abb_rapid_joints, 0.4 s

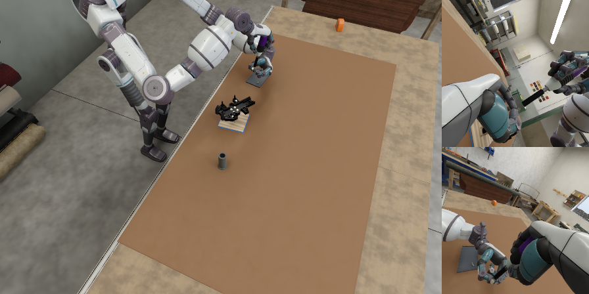R joints 78 25 -50 103 58 -77 14, 730 63 1110, 4 11 -99, 68 73 11, 25, tips 22 37 152, 33 82 154, 9 83 154. L joints 51 31 -39 73 142 -62 -1, 706 57 971, -48 -86 18, -87 49 4, 0, tips 25 -50 132, 28 -67 135, 9 -55 79. Torso joints 511. Base. Camera 1094 -1167 2033, -25 54 -80, 91 42 0
T_ROB_R: MoveAbsJ [78.3,24.9,-49.6,102.8,57.5,-77.0,13.9], vmax, fine, tool0;
T_ROB_R: g_MoveTo 25.1;
T_ROB_R: Set_thumb [21.6,37.2,152.0];
T_ROB_R: Set_index [33.0,82.3,153.7];
T_ROB_R: Set_middle [9.4,83.1,153.6];
T_ROB_L: MoveAbsJ [50.5,30.7,-38.6,73.0,142.4,-61.9,-1.1], vmax, fine, tool0;
T_ROB_L: g_MoveTo 0.0;
T_ROB_L: Set_thumb [24.9,-49.6,132.5];
T_ROB_L: Set_index [27.6,-67.3,134.7];
T_ROB_L: Set_middle [9.0,-55.4,79.1];
Set_torso [510.7];
Set_base [0.0,0.0,0.0];

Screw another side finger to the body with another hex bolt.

T_ROB_R: MoveAbsJ [79.2,24.3,-49.5,99.6,64.2,-76.5,4.1], vmax, fine, tool0;
T_ROB_R: g_MoveTo 9.9;
T_ROB_R: Set_thumb [23.0,60.2,144.0];
T_ROB_R: Set_index [31.8,72.5,151.4];
T_ROB_R: Set_middle [9.0,70.9,148.5];
T_ROB_L: Set_thumb [26.6,-56.7,129.2];
T_ROB_L: Set_index [29.1,-58.3,128.7];
T_ROB_L: Set_middle [9.0,-55.4,79.0];
